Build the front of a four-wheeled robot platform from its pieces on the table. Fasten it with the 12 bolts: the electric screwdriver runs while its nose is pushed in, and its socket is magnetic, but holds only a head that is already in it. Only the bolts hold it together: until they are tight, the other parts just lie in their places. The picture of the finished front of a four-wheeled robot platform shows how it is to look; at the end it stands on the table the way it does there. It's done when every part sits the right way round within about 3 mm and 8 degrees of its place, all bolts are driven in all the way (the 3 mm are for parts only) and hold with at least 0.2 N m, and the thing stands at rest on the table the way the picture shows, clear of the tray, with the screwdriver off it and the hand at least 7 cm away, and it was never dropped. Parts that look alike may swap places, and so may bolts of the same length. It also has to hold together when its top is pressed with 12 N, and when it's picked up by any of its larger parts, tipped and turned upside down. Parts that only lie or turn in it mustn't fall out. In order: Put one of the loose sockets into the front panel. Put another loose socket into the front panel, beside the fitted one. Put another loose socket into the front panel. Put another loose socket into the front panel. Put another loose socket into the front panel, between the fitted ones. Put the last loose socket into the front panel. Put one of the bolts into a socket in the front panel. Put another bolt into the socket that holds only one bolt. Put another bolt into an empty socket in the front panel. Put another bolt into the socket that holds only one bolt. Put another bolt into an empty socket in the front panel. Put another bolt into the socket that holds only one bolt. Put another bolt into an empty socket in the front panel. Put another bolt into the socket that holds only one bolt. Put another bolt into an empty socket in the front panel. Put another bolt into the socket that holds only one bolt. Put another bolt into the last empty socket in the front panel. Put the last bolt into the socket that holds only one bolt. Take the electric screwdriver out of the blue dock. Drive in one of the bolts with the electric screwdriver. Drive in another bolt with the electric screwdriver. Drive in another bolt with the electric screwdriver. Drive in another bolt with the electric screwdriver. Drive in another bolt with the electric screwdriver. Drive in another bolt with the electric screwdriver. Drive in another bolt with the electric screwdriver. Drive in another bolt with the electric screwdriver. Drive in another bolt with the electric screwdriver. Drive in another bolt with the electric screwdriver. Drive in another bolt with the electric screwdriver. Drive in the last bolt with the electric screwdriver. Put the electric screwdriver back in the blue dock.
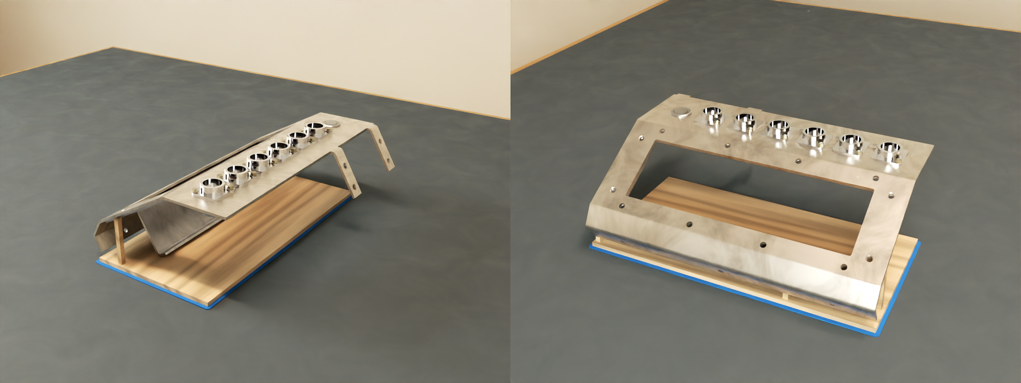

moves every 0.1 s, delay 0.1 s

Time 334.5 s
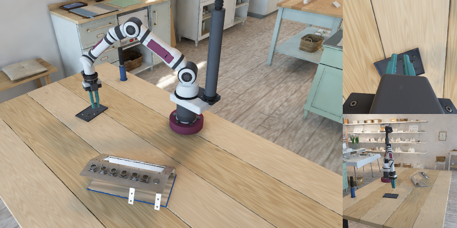C537 R398699536500600494422496438013

R491524525504489501500
R494522516503495500500
R497518507
R499510502
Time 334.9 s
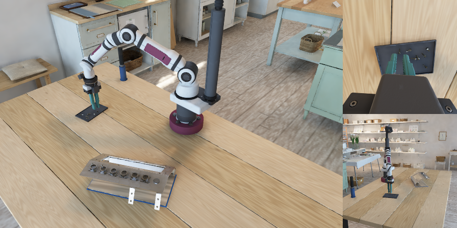C537 R395708544500600499432499427013

R500504500
hold
hold
hold
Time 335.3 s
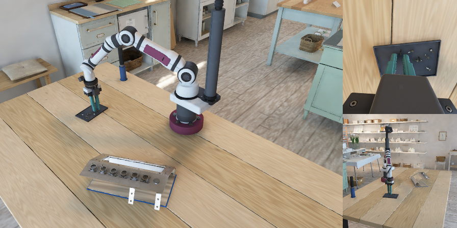C537 R395710545500600499432499427013

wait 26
R499501500
R499502500
R499504500
R500504500
R500504500
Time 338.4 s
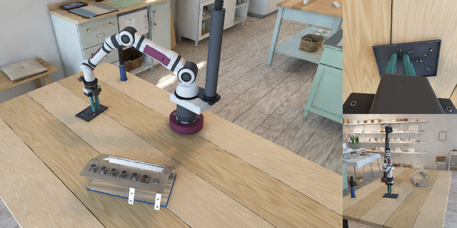C537 R395711545500600499432499427013

R500503500
R500503500
R500503500
R500503500
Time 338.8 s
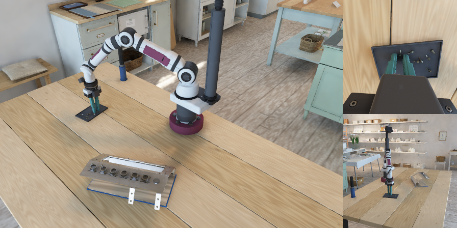C537 R395712545500600499432499427013

R500500500500500500493
hold
hold
hold
hold
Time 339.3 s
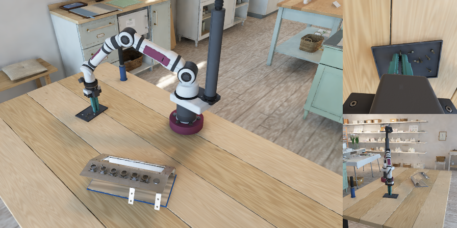C537 R395712545500600499432499427006

hold
R500500500500500500497
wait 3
R500500500500500500505
hold
hold
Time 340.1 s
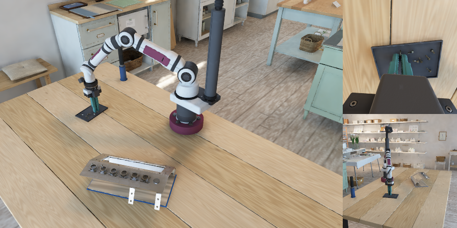C537 R395712545500600499432499427006

hold
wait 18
R501495499
R502484497
R505474489501500501500
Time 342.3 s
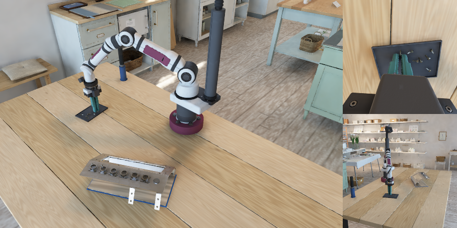C537 R395709544499600500432499427006

R508469476502499503500
R512470464503498506500
R514474457504498509500
R515478454505498511500
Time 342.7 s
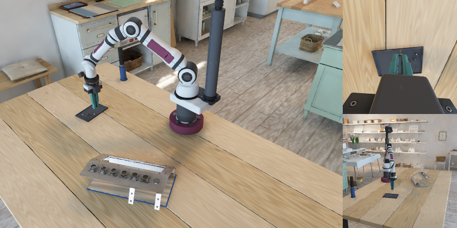C537 R399697531490599504433497426006

R515480455506498512500
R513482457505497511500
R512485459504497510500
R511488462504498509500
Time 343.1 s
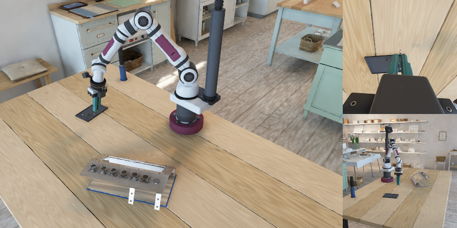C537 R405690514473596512437492423006

R510491465504499509500
R510493467504498508500
R510493467504498508500
R510492465504498509500
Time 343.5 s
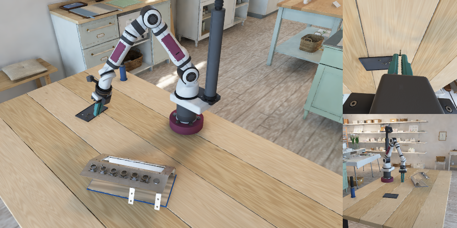C537 R410686500461590518439490421006

R512492461504498510500
R514492456505497511500
R516492451506497512500
R517493449506497513500
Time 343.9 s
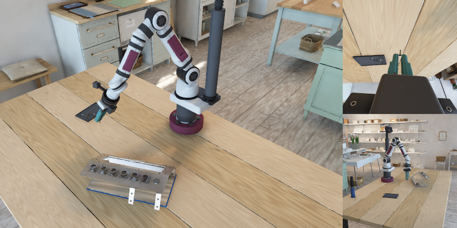C537 R416682482447581523444487418006

R518494449506497513500
R520494449506497513500
R521492449506497513500
R521491448506497513500
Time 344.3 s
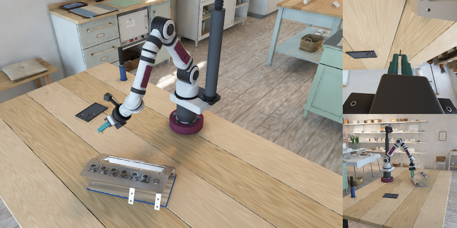C537 R424679461431567528450484415006

R520492448506497513500
R519493448506497513500
R517493449506498513500
R516494449506498512500
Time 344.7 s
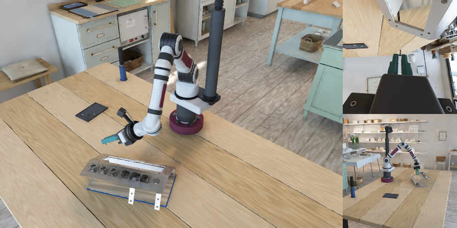C537 R432676440419550531456483412006

R515496452506497510500
R515500458504498508500
R513506466502498505500
R510511476
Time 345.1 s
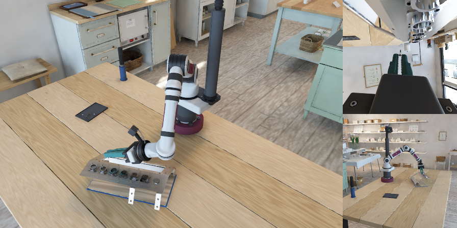C537 R438675423413538532460483410006

R506514487501499500500
R502513495
hold
R500503500
